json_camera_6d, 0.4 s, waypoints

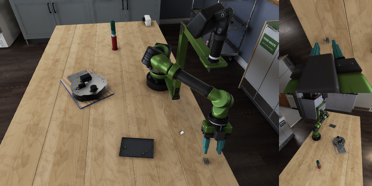R 284 221 779, -1 91 42, -100 -2 2, 43. Camera 765, 0 -76 -65
{"arm": {"position": [0.284, 0.221, 0.779], "rotation": [-0.025, 0.419, -0.908, -1.000, -0.020, 0.018], "gripper": 0.043}}

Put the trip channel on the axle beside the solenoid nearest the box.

{"arm": {"position": [0.283, 0.259, 0.812], "rotation": [-0.026, 0.420, -0.907, -1.000, -0.015, 0.022], "gripper": 0.043}}
